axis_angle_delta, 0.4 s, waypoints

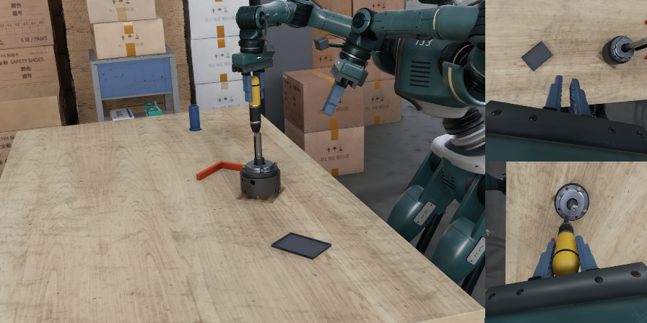R 520 -127 271, 0 0 -100, 87 50 0, 31. L 421 169 292, 42 -11 -90, -26 -96 0, 14. Base. Camera 938 1497 660, -21 -92 -32, -97 24 -6

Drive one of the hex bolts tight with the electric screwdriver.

right position: 0.0 0.0 -1.0; gripper: 1.5
left position: 0.0 0.0 0.0
base: 0.0 0.0 0.0
